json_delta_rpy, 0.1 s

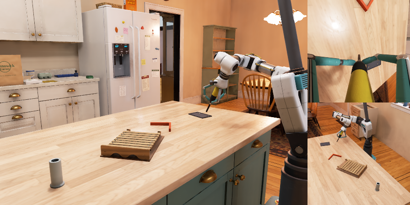R 537 -32 131, 47 -10 -88, 60 -69 40, 20, tips 0 -16 166, 16 8 166, -14 6 166. Base. Camera -245 1261 446, 69 -70 -20, -71 -70 -1

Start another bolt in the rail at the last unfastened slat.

{"arm": {"position": {"x": -0.5, "y": -1.7, "z": 0.1}, "grip": 0.03}, "base": {"forward": 0.0, "left": -0.6, "turn_left": 0.0}}
